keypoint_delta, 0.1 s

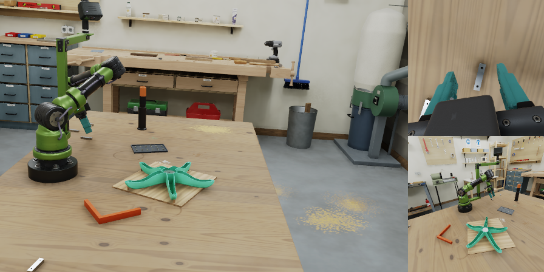R -488 573 1826, 35 93 12, 31 0 -95, 62. Camera 626, 2 30 95, 100 -7 0

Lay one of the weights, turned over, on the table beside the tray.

R505499492472502506503502519
